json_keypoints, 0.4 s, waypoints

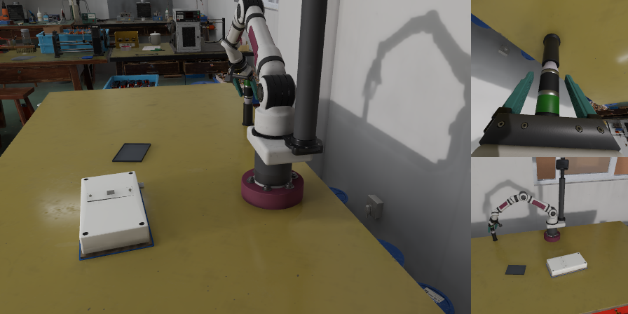R -84 -579 883, -37 -33 -87, 67 -74 0, 66. Camera 314 918 1303, -20 -89 -41, -97 22 0
{"arm": {"points": [-39.5, -539.3, 986.7, -112.7, -547.4, 882.7, -55.3, -610.8, 882.4]}}

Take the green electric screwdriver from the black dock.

{"arm": {"points": [-39.8, -539.8, 986.4, -99.5, -563.0, 882.5, -69.0, -596.7, 882.4]}}
